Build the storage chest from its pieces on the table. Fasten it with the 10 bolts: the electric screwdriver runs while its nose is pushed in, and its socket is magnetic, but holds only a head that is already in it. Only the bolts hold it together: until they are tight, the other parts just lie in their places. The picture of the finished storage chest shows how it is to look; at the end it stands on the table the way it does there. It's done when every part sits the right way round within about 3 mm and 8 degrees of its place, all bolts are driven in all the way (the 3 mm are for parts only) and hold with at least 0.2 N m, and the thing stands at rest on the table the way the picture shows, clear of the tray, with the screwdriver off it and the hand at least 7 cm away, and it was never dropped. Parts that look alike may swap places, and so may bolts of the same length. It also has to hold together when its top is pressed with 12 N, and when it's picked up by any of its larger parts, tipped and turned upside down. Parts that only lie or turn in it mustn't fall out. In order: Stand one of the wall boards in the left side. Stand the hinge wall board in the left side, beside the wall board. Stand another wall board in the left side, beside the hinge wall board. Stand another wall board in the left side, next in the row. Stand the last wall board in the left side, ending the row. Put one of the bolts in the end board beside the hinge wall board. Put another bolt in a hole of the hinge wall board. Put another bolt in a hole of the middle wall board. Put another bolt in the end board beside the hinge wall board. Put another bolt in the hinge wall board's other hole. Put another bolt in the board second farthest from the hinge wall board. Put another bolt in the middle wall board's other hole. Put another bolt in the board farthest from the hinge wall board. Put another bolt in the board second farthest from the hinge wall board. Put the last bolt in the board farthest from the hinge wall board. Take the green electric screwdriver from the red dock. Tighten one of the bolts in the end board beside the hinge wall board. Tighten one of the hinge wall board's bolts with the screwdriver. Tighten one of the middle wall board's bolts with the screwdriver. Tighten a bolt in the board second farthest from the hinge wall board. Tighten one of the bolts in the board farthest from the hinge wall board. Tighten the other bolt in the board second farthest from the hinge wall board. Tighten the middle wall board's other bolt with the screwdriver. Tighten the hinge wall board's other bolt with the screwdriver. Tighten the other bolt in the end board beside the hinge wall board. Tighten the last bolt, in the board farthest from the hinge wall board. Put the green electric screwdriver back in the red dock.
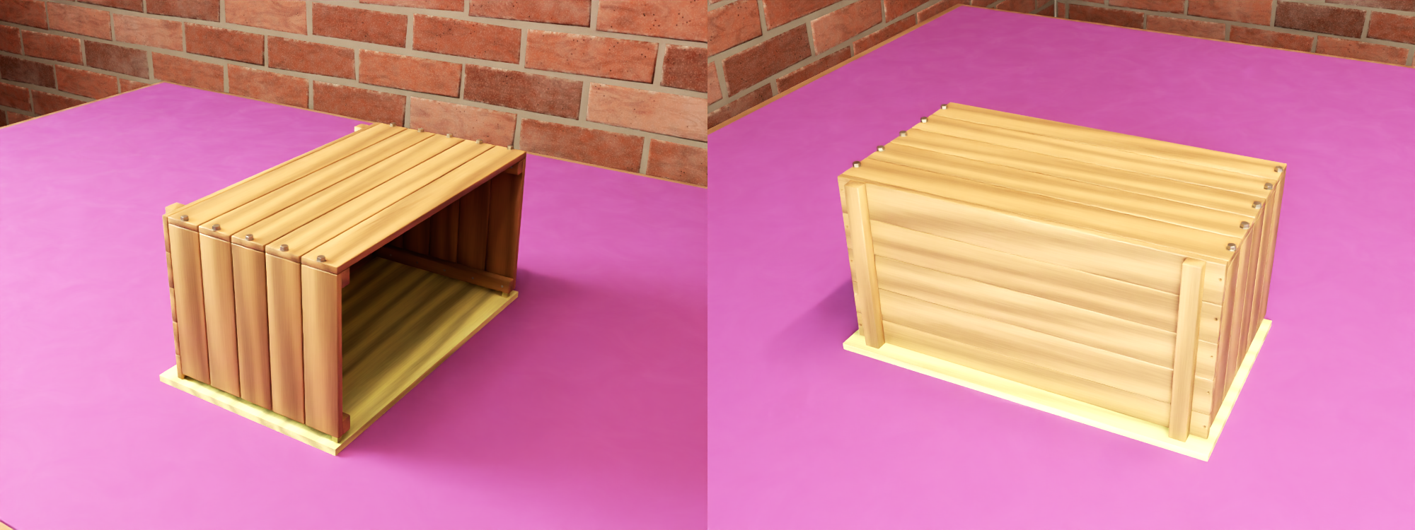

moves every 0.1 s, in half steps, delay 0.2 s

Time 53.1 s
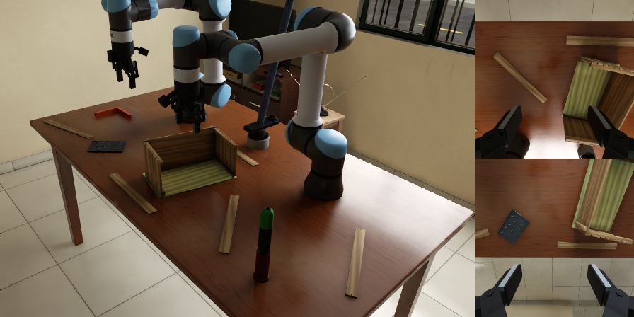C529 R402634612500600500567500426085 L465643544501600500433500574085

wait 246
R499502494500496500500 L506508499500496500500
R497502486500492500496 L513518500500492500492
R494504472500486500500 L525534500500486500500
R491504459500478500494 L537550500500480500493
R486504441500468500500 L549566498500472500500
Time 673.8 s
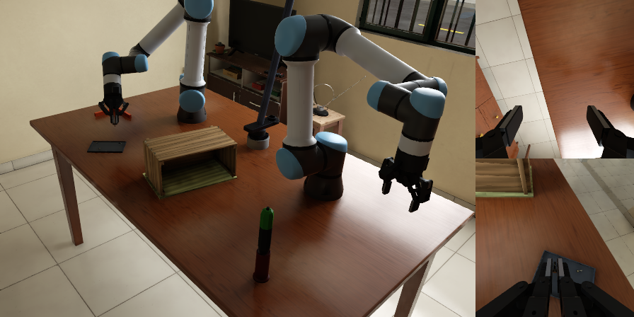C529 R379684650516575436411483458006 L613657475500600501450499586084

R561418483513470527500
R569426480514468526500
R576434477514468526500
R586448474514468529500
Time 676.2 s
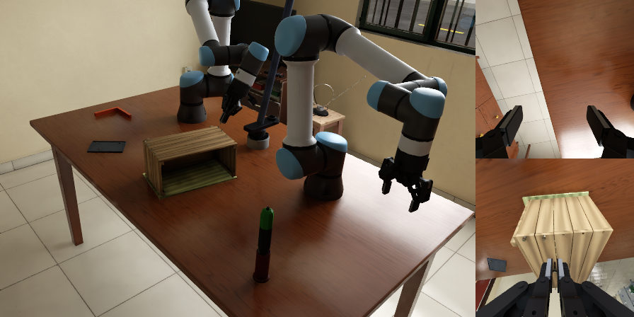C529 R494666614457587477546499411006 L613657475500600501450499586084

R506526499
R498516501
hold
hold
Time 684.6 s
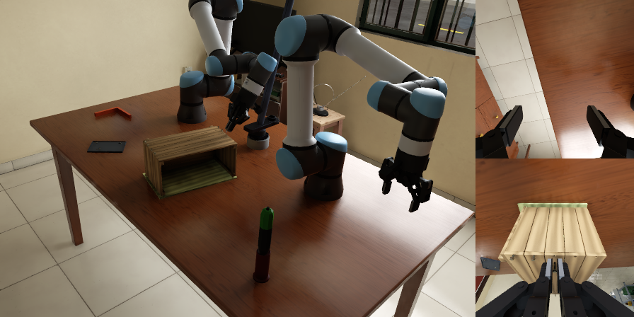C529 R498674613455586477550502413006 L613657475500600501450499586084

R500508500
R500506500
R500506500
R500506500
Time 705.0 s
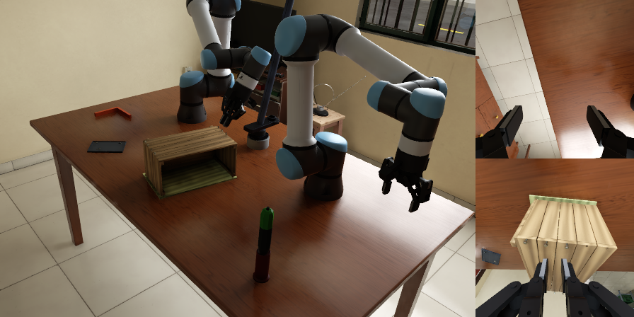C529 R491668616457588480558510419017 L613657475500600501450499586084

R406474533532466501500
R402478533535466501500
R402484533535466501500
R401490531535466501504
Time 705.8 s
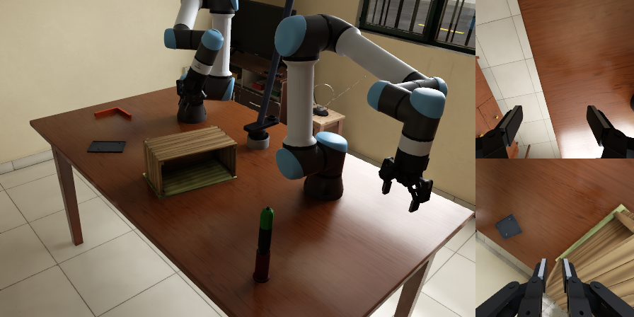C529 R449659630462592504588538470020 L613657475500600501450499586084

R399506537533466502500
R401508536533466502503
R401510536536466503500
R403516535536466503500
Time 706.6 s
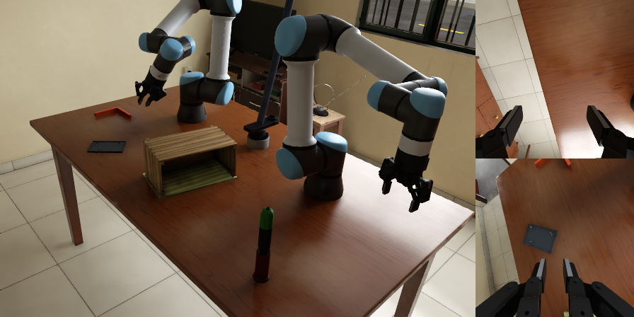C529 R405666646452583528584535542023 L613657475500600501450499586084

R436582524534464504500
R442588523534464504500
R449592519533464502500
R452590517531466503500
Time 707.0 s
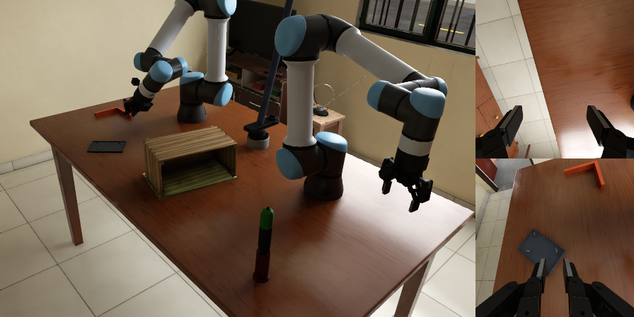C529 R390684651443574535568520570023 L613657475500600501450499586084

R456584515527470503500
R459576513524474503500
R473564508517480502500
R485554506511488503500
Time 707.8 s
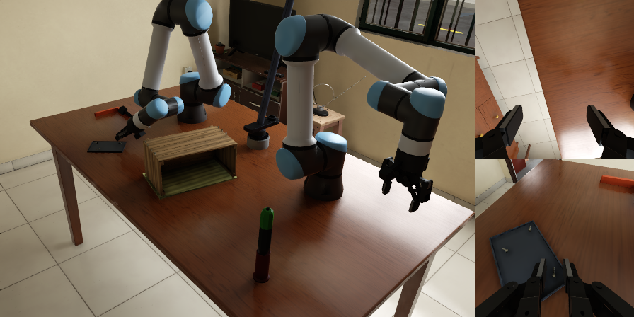C529 R378711655433564536547499588023 L613657475500600501450499586084

hold
hold
hold
hold
hold
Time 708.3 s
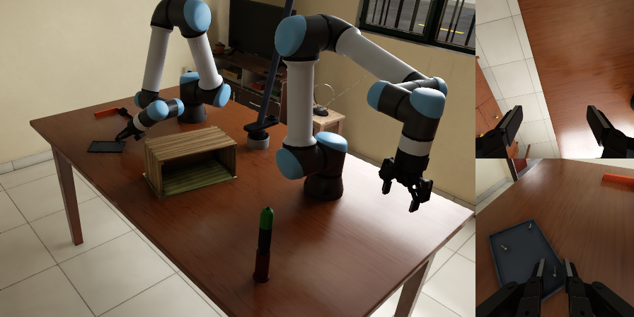C529 R378711655432564536546499589023 L613657475500600501450499586084

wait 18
R502502499500500500491
R504504498
R505506497498500501490
R504506498
R502508499
R500506500
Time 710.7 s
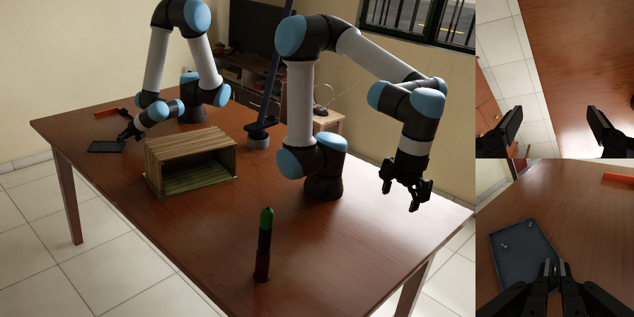C529 R379712655432564535546500589011 L613657475500600501450499586084

R500506500500498500500
R500506500
R500506500
R500506500
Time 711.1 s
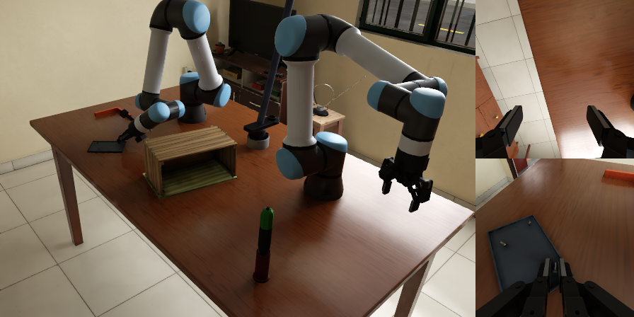C529 R379714655432564535545500589011 L613657475500600501450499586084

R500506500
R500500500
hold
hold
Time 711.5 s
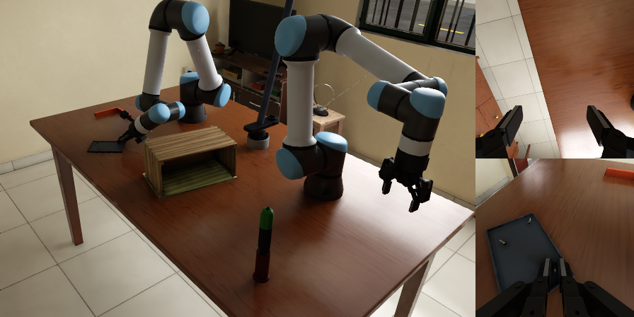C529 R379715655432564535545500589011 L613657475500600501450499586084

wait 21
R500500500500506500500
R501500497500514500500
R500502496502518499500
R498502496502518499500
R498502496500514500500
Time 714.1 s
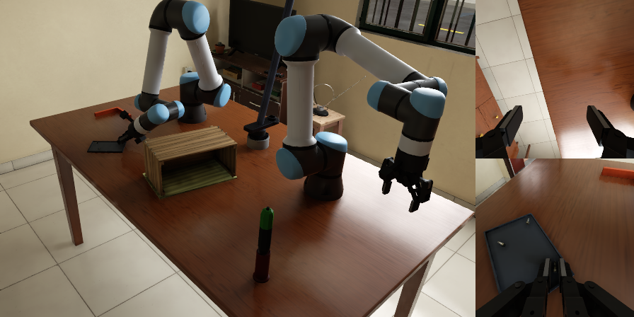C529 R379715655433564538549500587011 L613657475500600501450499586084

hold
R500502500
hold
hold
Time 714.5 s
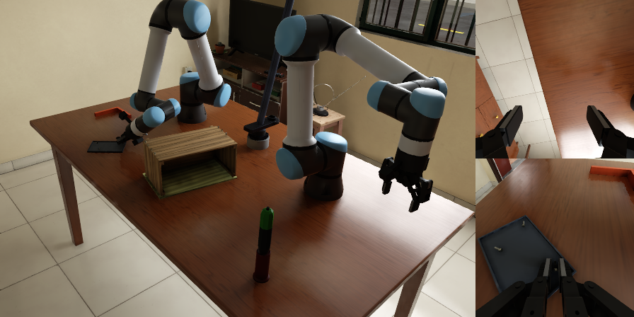C529 R379715654437564545558500582010 L613657475500600501450499586084

hold
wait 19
R500502500499500498497
hold
hold
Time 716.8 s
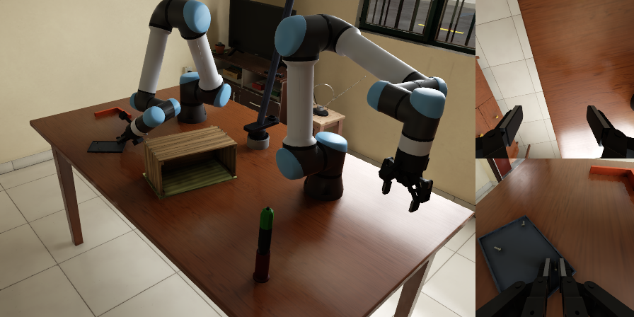C529 R379715654437564545558500582010 L613657475500600501450499586084

hold
hold
hold
hold
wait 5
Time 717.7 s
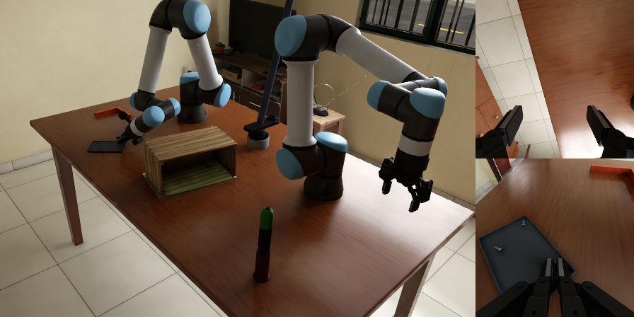C529 R379715654438564545558500582006 L613657475500600501450499586084

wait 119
R500496500
R501488502
R500472500500498500500
R503456496501496497500
R509442488500494491500
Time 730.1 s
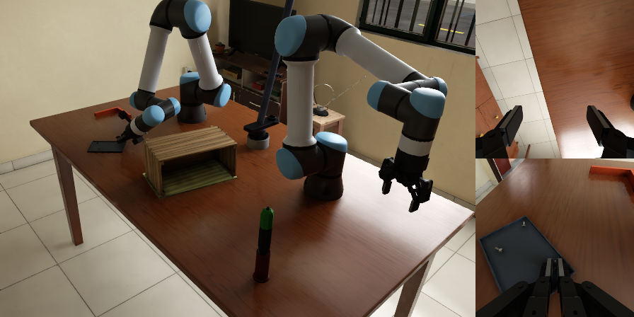C529 R379713654438564544558499582006 L613657475500600501450499586084

R514432476499490482500
R519424464500486475500
R525418454499482469500
R529416448500480466500
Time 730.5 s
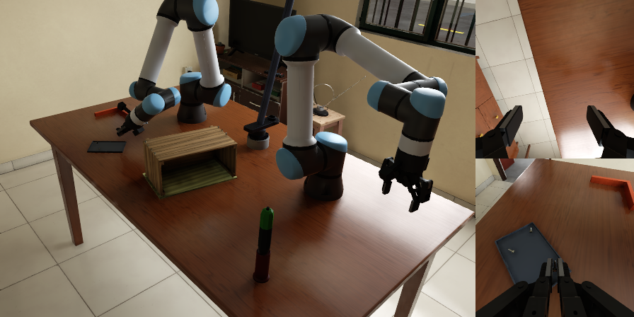C529 R381700650441570540552495585006 L613657475500600501450499586084

R527416444499478464500
R529424441498478462500
R536430432499478462500
R543444424499478462500
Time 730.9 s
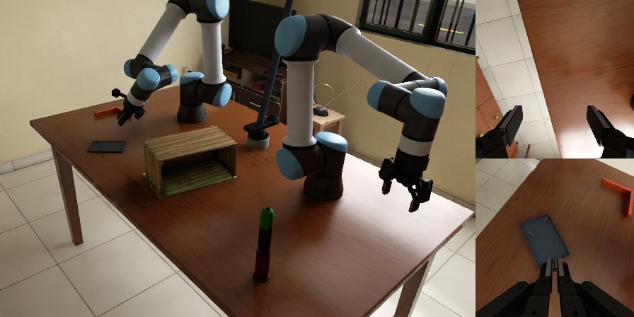C529 R387682639454583532535484592006 L613657475500600501450499586084

R545462416499478460500
R548478412499478462500
R550488411499478464500
R551492406498480462495
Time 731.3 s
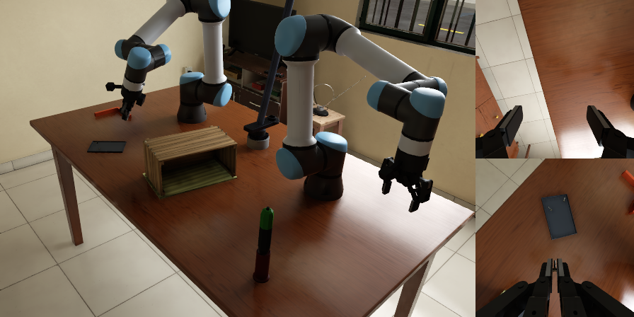C529 R397671622474593525514478596006 L613657475500600501450499586084

R553496405498480462500
R555500404499478464500
R553504405499478464500
R551506406498480462500
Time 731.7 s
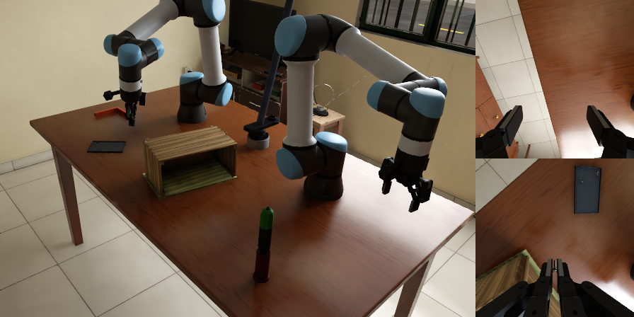C529 R408669602495597522492478597005 L613657475500600501450499586084

R550504409498480462500
R552504408499480464500
R556504406499478464500
R555504408498478462500
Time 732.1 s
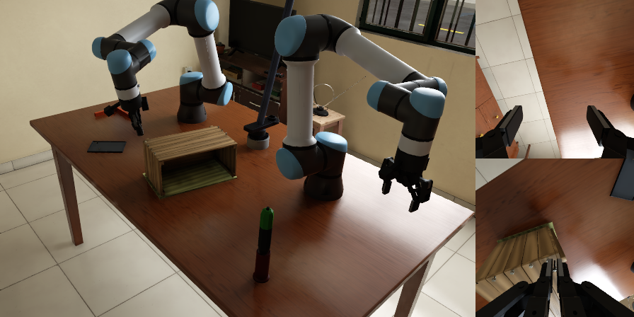C529 R420669583517596522471483594005 L613657475500600501450499586084

R553500409498480462500
R544506421501484468500
R529518445501488477500
R515528469501494486500
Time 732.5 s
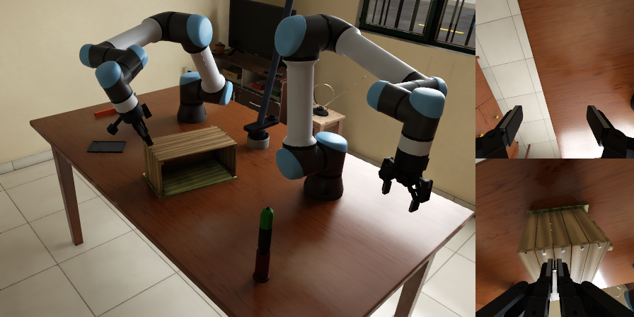C529 R431668563537589526454494588005 L613657475500600501450499586084

R508528486499498494500
R503522496 L500500500
R500512500
R499504498500500500500
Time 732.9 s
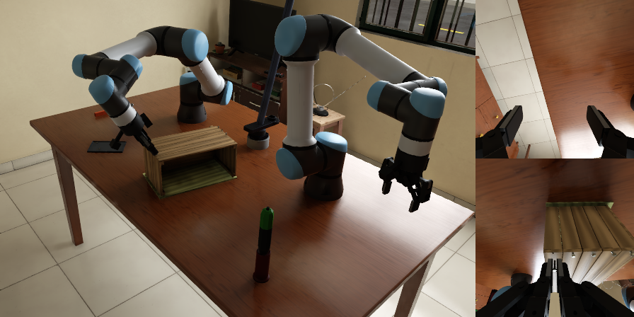C529 R434672558543586528450497586005 L613657475500600501450499586084

hold
hold
hold
hold
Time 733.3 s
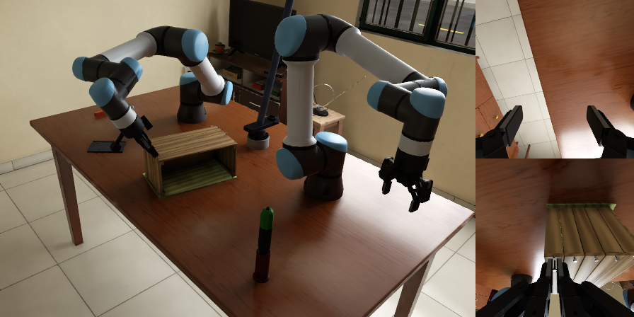C529 R434674557543586528450498586005 L613657475500600501450499586084

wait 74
R502502499
R502506499
R503508501
R503506501
R502504499
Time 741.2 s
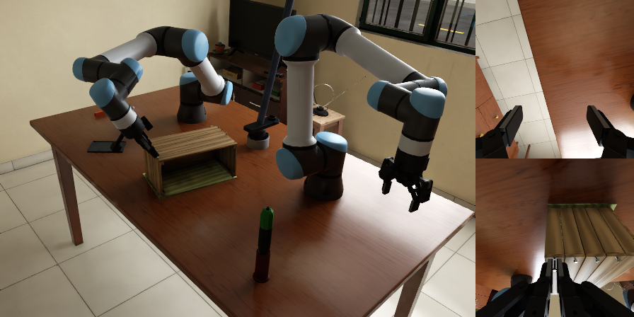C529 R435675557543586528449498586005 L613657475500600501450499586084

R500506500
R500506500
R500498500
hold
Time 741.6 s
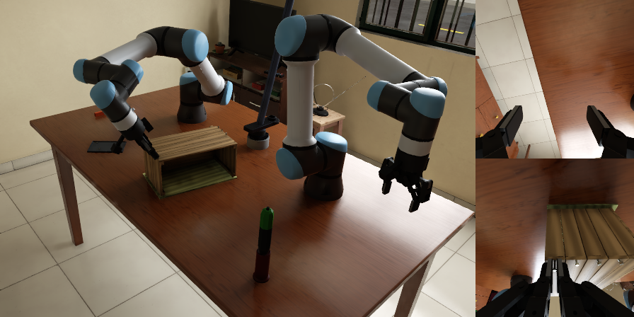C529 R435676557543586528449498586005 L613657475500600501450499586084

hold
hold
hold
hold
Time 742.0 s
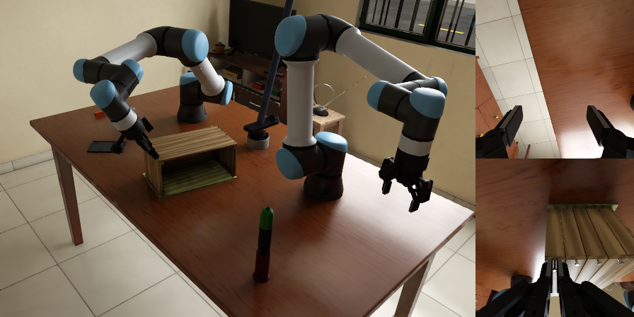C529 R435675557543586528449498586005 L613657475500600501450499586084

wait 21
R500502500
hold
R498502501
R498502501
R499504498
hold
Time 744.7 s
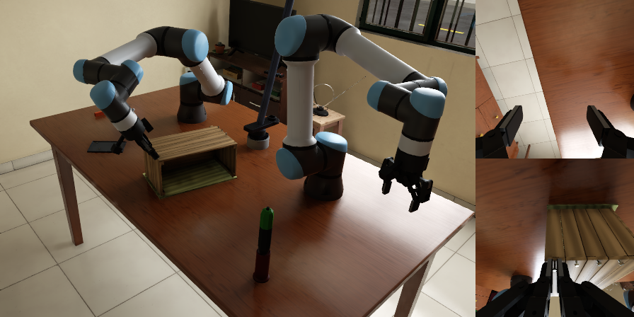C529 R435676557543586528449498586005 L613657475500600501450499586084

R502502499
R502502499
R503502501
R501502502
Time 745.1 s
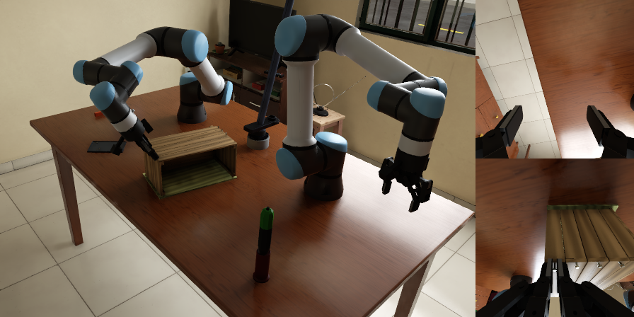C529 R435676557543586528449497586005 L613657475500600501450499586084

R500502500
R498502501
R498502501
R499502498
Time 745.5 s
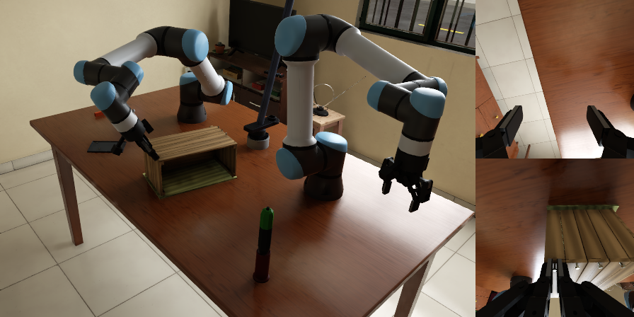C529 R435677557543586528449498586005 L613657475500600501450499586084

hold
R500504500
hold
hold
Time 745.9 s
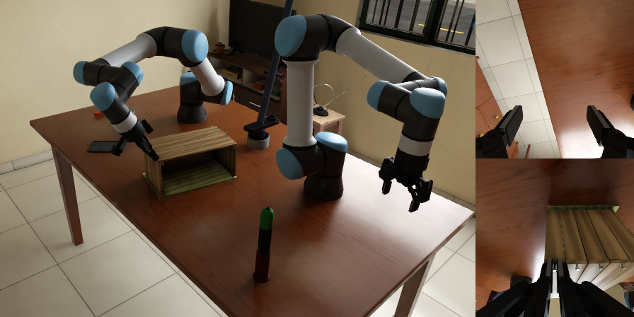C529 R435677557543586528449498586005 L613657475500600501450499586084

hold
hold
hold
hold
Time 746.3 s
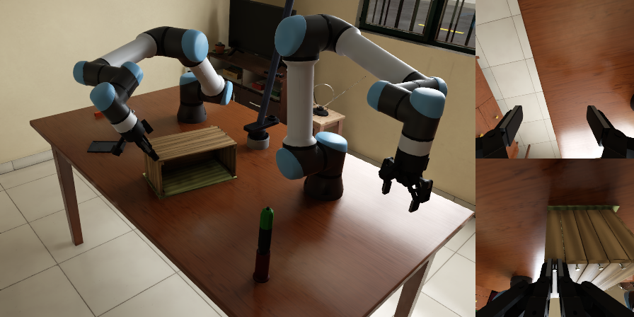C529 R435677557544586528450498586005 L613657475500600501450499586084

hold
hold
hold
hold
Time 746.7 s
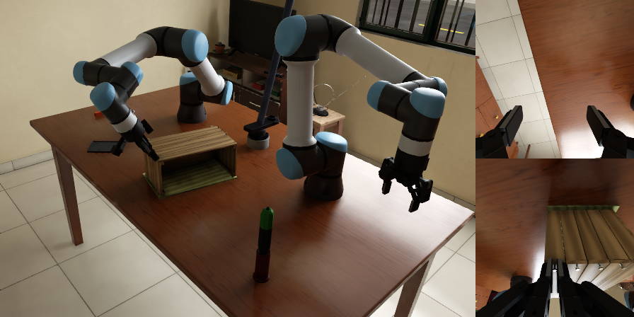C529 R435677557544586528450498586005 L613657475500600501450499586084

hold
hold
hold
hold
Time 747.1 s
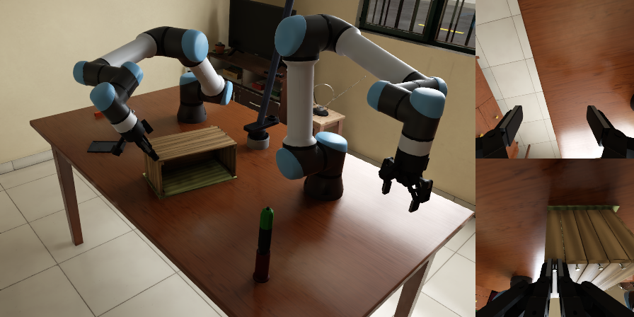C529 R435677557544586528450498586005 L613657475500600501450499586084

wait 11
R500504500500500500514
R500504500500500500508
hold
hold
hold
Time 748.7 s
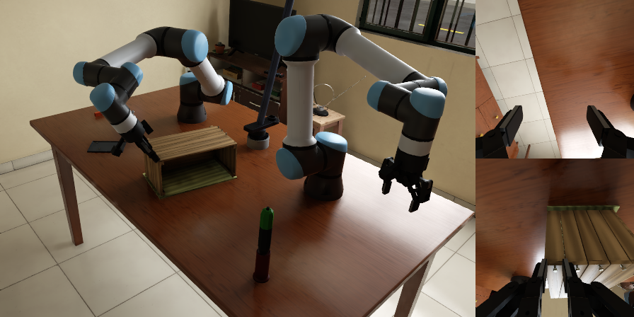C529 R435678557544586528450498586014 L613657475500600501450499586084

hold
hold
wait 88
R500494500
R500484500
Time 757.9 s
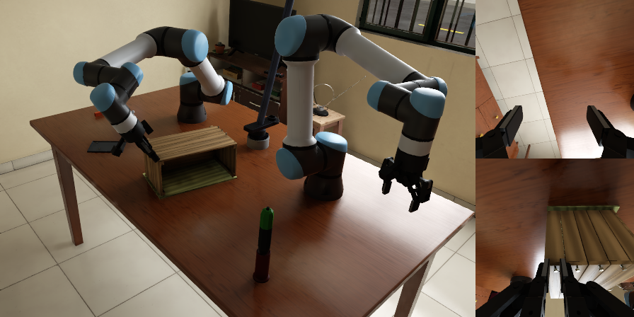C529 R435678557544586528450498586014 L613657475500600501450499586084

R500474500501502502500
R497466504501506502500
R492470511503516505500
R485482518507530508500
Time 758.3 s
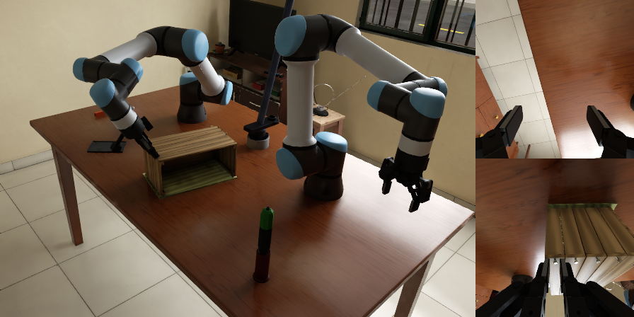C529 R435673558543586527451497587014 L613657475500600501450499586084

R480496522509540509504
R473500526508548511500
R472500529509550513500
R473500531510552515500
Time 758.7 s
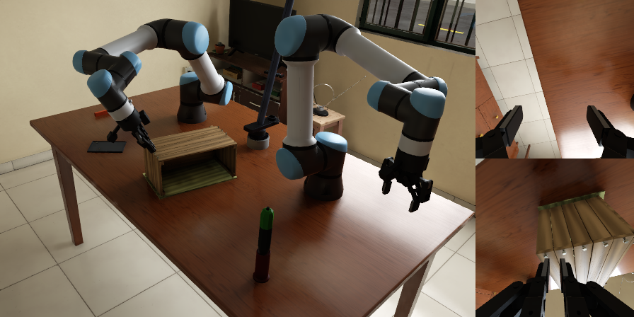C529 R430670562544588520478489597018 L613657475500600501450499586084

R472502531510554515500
R472500531509554513500
R470500532508554511500
R473500531510554510503
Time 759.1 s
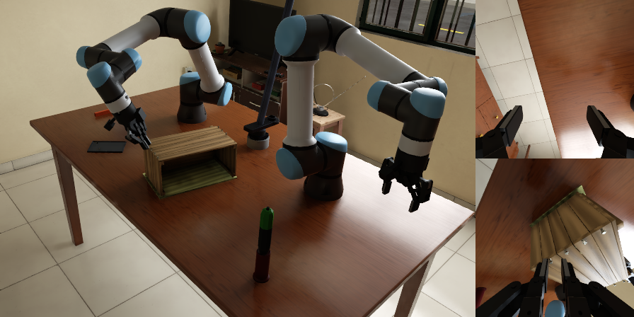C529 R424671569541591510520481596018 L613657475500600501450499586084

R473500531509554509503
R473500531508554507503
R474498532507554505500
R472498531506556503497
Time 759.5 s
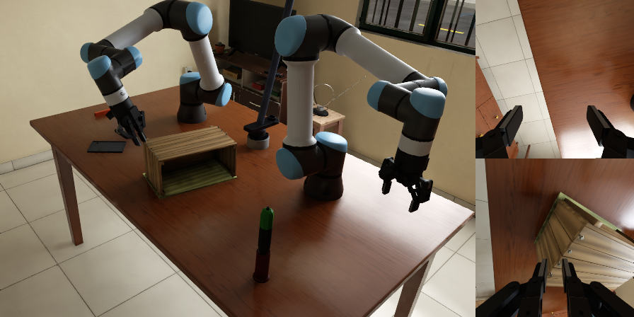C529 R419671575538593502553477581021 L613657475500600501450499586084

R471498530506554503500
R471500530505554502500
R473500531504556500500
R474500532504556500500
